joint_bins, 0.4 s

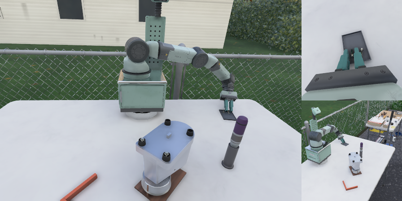R joints -98 92 13 36 -57 87 -42, 29 558 22, 74 -19 -64, -25 -97 0, 19. Camera 923 -43 551, -89 10 -45, 9 100 4

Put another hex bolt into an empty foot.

128 127 128 129 128 128 128 0
